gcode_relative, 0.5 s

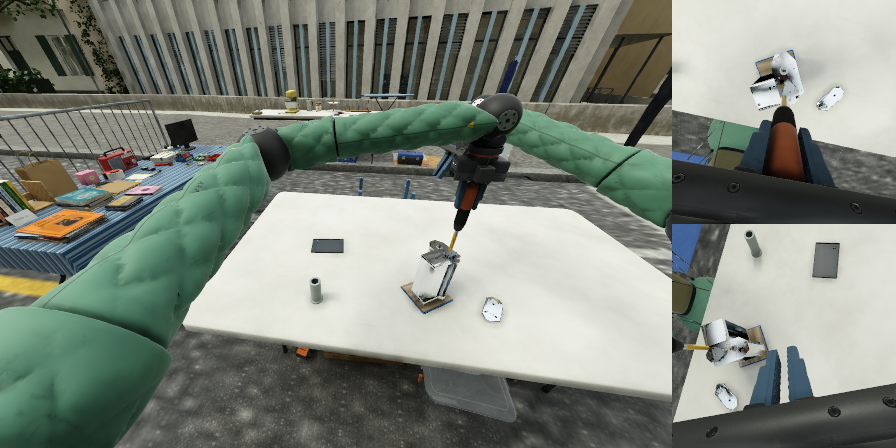R 909 -231 392, -19 43 -88, 91 42 0, 10. L 713 -257 388, 0 -2 -100, 2 -100 2, 29. Base. Camera 155 7 678, 82 12 -56, 14 -99 -1

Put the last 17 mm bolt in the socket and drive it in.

T1 G91 G1 X0.0 Y0.0 Z0.0 A0.0 B0.0 C0.0 S9.8
T2 G91 G1 X1.5 Y-0.3 Z-3.6 A0.0 B0.0 C0.0 S0.0
